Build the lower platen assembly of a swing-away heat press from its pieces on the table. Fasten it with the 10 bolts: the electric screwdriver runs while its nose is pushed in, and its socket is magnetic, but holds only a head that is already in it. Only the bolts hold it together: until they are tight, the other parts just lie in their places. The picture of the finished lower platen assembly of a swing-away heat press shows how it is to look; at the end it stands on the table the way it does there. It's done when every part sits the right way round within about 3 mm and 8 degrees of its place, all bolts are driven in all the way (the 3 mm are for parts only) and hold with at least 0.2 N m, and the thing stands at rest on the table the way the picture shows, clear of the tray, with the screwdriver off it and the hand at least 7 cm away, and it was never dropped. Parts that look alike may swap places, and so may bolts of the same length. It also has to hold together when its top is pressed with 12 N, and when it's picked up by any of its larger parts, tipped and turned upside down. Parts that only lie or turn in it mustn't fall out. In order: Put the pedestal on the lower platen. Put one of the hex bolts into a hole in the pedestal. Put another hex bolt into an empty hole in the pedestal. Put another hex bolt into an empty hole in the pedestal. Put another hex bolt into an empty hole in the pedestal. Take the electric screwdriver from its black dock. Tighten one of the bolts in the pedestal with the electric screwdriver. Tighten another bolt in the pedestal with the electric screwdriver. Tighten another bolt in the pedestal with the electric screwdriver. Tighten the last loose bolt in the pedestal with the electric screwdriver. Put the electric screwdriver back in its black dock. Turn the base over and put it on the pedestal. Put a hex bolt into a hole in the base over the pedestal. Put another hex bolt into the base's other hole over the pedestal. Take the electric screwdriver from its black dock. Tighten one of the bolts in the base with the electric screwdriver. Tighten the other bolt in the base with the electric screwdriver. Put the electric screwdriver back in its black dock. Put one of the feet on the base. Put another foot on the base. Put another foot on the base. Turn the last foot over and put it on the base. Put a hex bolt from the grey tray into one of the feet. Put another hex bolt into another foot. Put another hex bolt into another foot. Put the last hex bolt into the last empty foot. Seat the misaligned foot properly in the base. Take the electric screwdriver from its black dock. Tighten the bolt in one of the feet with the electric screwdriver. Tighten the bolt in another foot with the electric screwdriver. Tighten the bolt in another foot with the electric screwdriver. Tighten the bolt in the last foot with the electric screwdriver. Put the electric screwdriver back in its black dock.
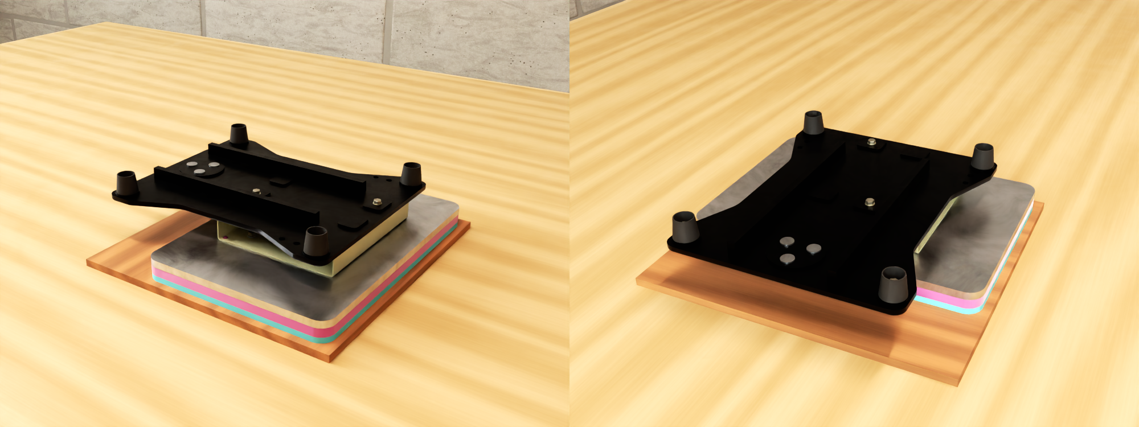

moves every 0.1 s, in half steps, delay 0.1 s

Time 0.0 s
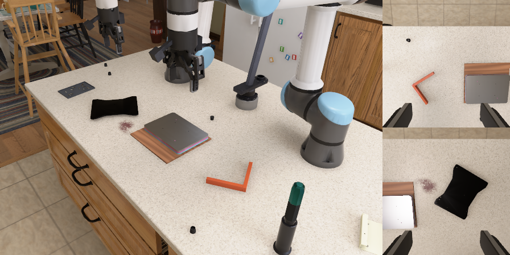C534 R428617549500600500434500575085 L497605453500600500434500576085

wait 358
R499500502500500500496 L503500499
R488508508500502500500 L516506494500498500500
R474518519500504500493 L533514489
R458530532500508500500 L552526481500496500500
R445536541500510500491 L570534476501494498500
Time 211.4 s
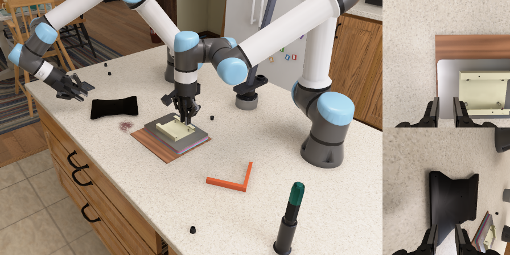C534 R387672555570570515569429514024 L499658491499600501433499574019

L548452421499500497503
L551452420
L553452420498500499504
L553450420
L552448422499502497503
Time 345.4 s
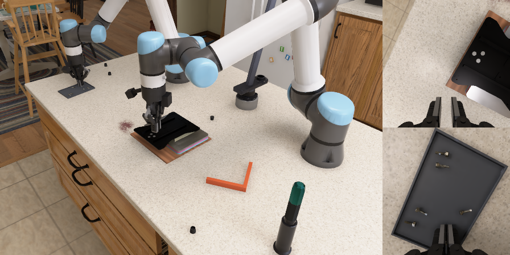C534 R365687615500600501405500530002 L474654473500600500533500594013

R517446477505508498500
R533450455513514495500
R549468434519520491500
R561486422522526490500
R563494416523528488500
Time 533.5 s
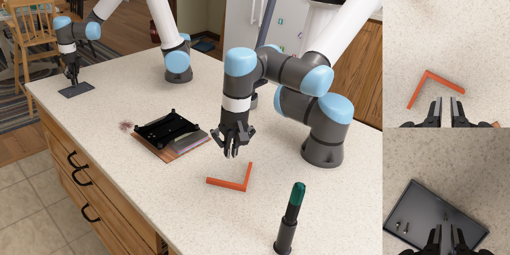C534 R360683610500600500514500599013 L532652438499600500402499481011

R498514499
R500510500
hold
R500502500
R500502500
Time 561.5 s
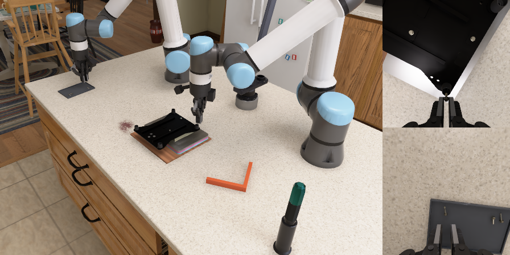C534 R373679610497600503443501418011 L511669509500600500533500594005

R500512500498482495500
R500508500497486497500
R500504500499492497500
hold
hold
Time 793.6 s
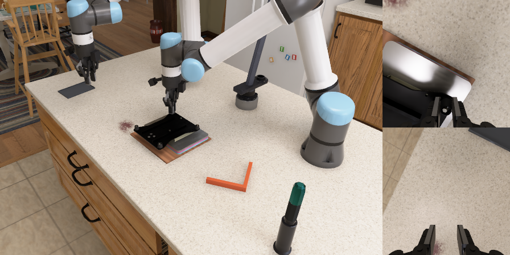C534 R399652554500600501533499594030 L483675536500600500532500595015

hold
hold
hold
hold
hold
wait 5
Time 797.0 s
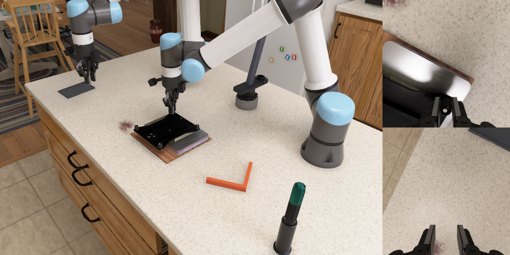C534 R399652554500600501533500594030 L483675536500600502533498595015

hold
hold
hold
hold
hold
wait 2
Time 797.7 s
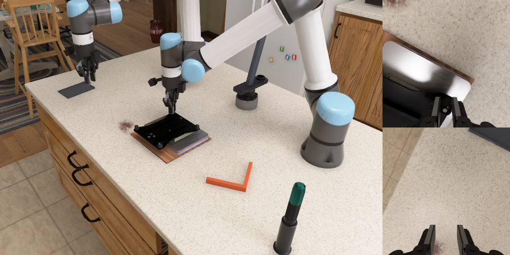C534 R399652554500600501533499594030 L483675536500600502532498595015

hold
hold
hold
hold
hold
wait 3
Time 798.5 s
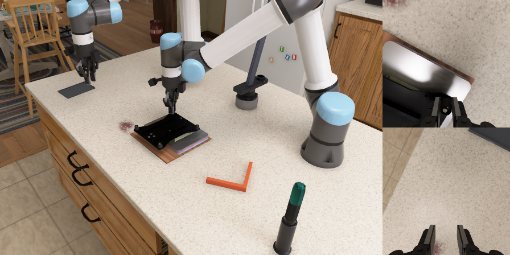C534 R399652554500600501533499594030 L483675536500600502532498595015

hold
hold
hold
hold
hold
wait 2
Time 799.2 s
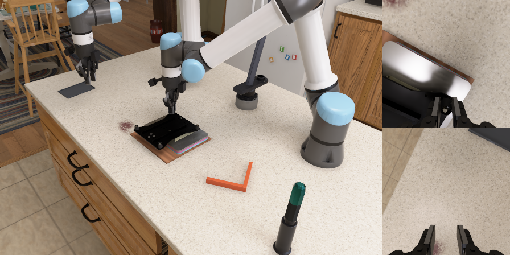C534 R399652554500600501533500594030 L483675536500600502532498595015

hold
hold
hold
hold
hold
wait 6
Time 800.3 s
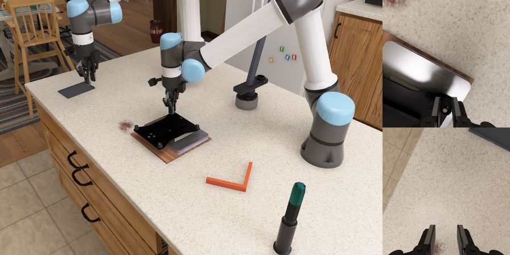C534 R399652554500600501533500594030 L483675536500600502532498595015

hold
hold
hold
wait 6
L500500500500500500514
L500500500500500500513
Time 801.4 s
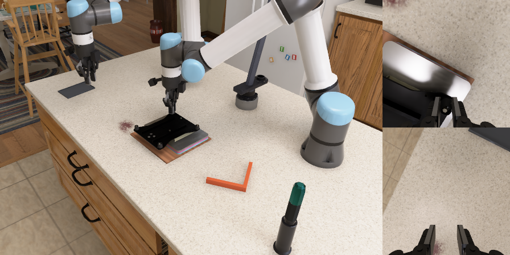C534 R399652554500600501533499594030 L483675536500600502532498595015

hold
hold
hold
hold
L500496500
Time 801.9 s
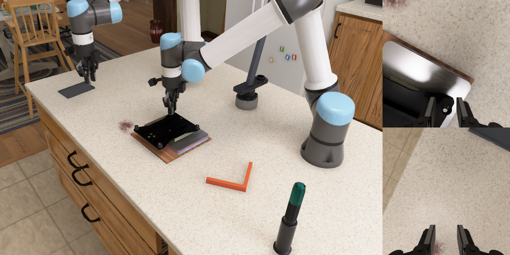C534 R399652554500600501533499594030 L483675536500600502532498595028

L500480500
L502460496
L511444481
L520438461500500500505
L532450438
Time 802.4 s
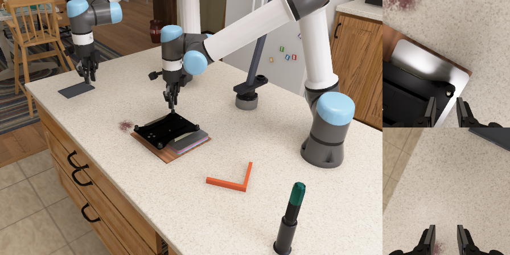C534 R399652554500600501533500594030 L485666533500600502532498595028

L544466421501502498504
L552474411499502497500
L553474410498502499500
R500498500 L554474408
L553474410499502497503
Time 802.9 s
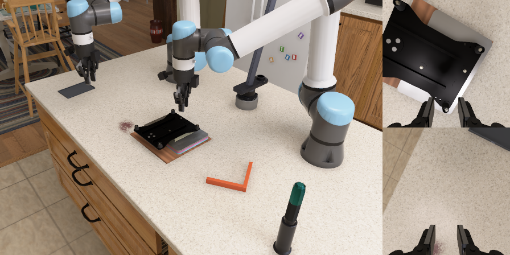C534 R399652554500600500533500594030 L497657511499600503534498594033

L550474411
L548472410498502499505
L549472412
L551474413
L552476411
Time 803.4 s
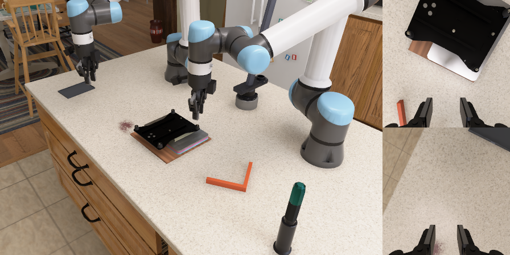C534 R399651554500600500533500594030 L510649487499600503535498594038

L553476410496502498504
L553474410
L553472410
L551476409499502497500
L551480409499502497503
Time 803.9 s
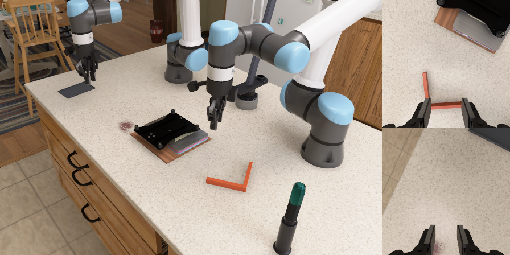C534 R399651554500600500533500594030 L524642462499600502536499593042

L554478408
L556476409
L555476410497502497500
L552476411496502498504
L548476410498502499500
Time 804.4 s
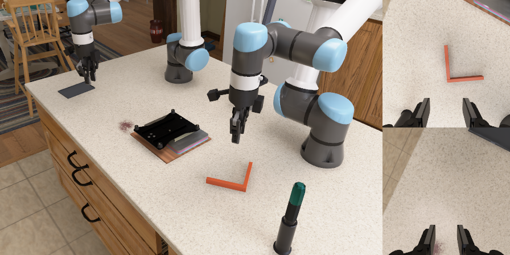C534 R399651554500600500533500594030 L538636438499600501537499593049

L550476406
L551476409
L552474407499502497503
L551474409
L548474412
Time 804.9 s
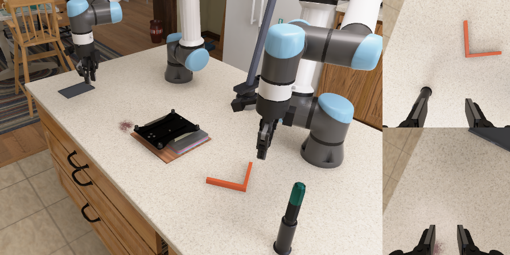C534 R399651554500600500533500594030 L551629413499600501539499592052

L546476415498500499500
L545476422498502499503
L539480432
L530484446
L524488460
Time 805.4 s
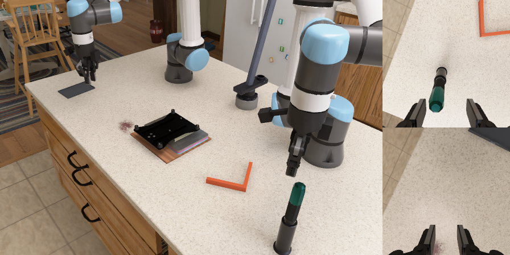C534 R399651554500600501533500594030 L563623392499600501540499592055

L519490471
L511494485
hold
L500500500
hold
hold
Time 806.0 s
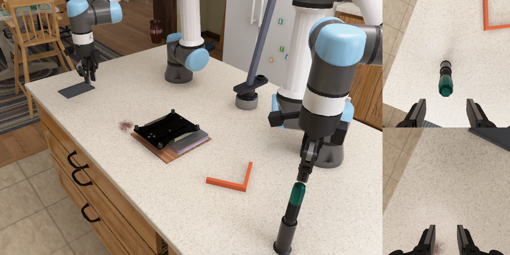C534 R399651554500600501533499594030 L566621387500600501540500592054

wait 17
L500512500
L501528498
L500546500500498500500
L501554503
L501556503500498500500
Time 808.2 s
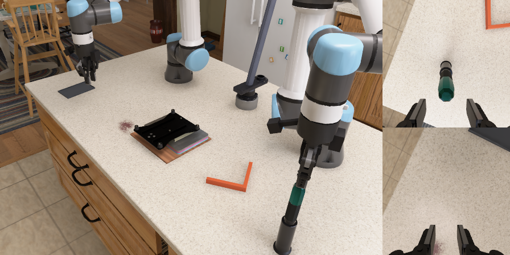C534 R399651554500600501533500594030 L566627386500600501539500592054

L500550500
L498548499
L500544500
L500538500
L500528500
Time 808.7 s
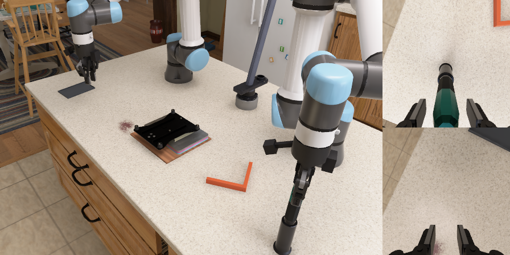C534 R399651554500600501533500594030 L566641387500600501538499592054

L500516500
hold
L500500500
L500500500498500499460
L500500500500500500460
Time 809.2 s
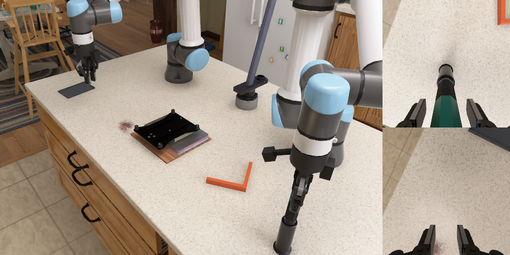C534 R399651554500600501533500594030 L566645386500600501538499592054

L500500500500500500460
L500500500500500500470
hold
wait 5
L500494500
L501480498
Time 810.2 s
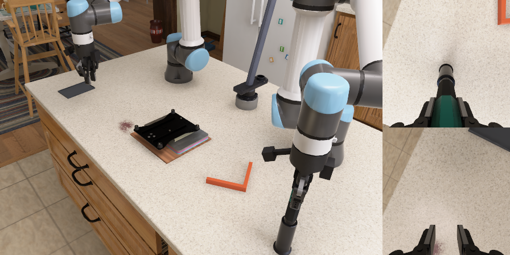C534 R399651554500600501533499594030 L566644386500600500538500592028

L501458498
L502438501
L501426503
L499424502
L500424500
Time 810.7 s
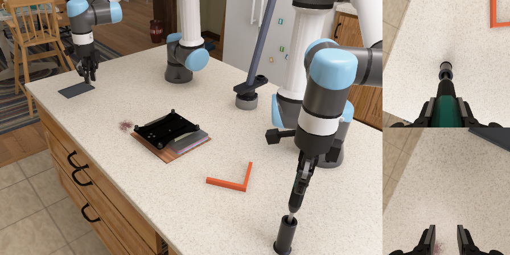C534 R399651554500600501533499594030 L566630387500600500538500592028

L500430500
L500438500
L498452499
L496464498
L498484499
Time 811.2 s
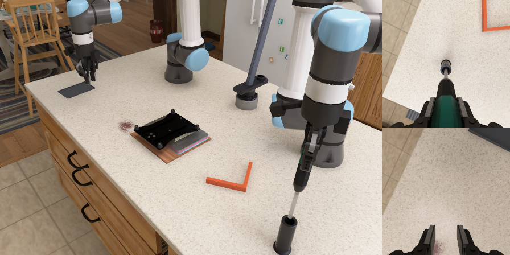C534 R399651554500600501533499594030 L566614387500600500538500592028

hold
hold
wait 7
L499498502
L490498518
L481498538
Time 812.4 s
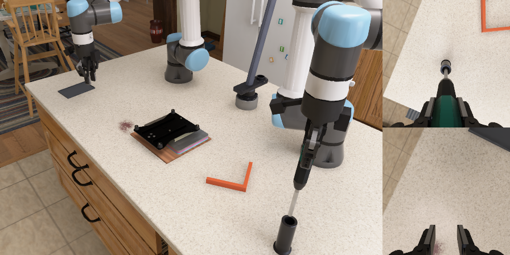C534 R399651554500600501533499594030 L566613387500600500538500592028

L470498559
L460498576
L456498585
L455500592
L454500594
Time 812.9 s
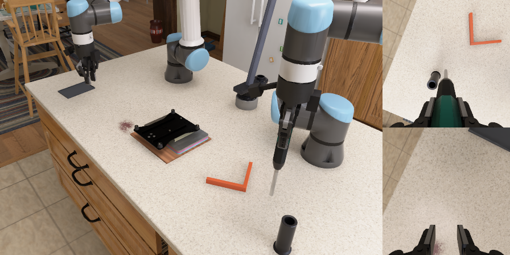C534 R399651554500600501533499594030 L556614406500600500538500592028

L455500596
L454500595
L450500594
L449500596
L450498598
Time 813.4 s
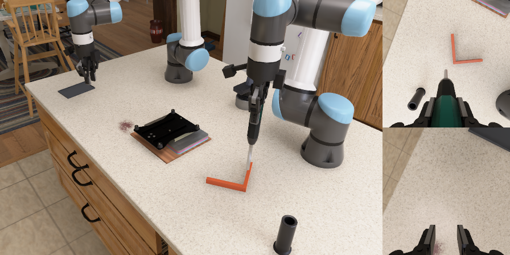C534 R399651554500600501533499594030 L544614432501600500538500592028

L453498597
L452502599502500501500
L448504597
L446502598
L448500597502500501500
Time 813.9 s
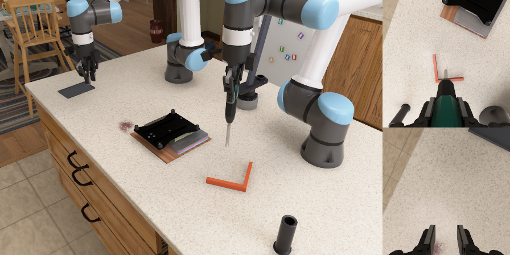C534 R399651554500600501533499594030 L531615459501600499538500592028

L453498597
L454498595
L451496596
L449500596
L450502598
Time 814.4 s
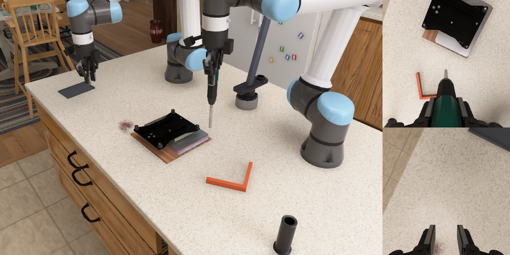C534 R399651554500600501533499594030 L517615489501600499538500592028

L452502595
L456502585502500501500
L463512569
L475524548
L485530524
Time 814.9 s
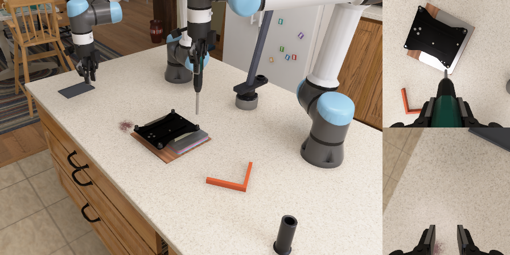C534 R399651554500600501533499594030 L508617509501600499538500592028

L493528506
L498518499
hold
hold
hold
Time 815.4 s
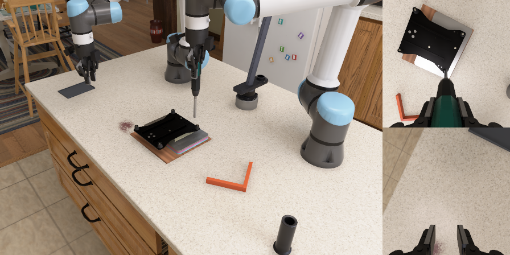C534 R399651554500600501533500594030 L507622511501600500538500592028

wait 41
L506508492
L516520483
L522526479
L521526481
L515522487
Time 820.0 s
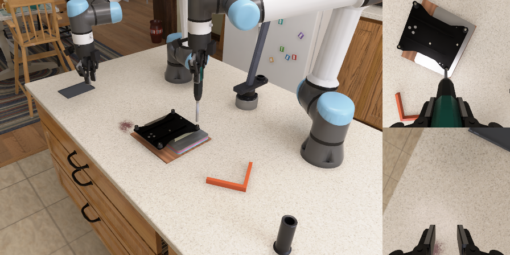C534 R399651554500600501533500594030 L510626508501600500538499592028

L507518494
L503512499
L499508502
L497504503
L497500503
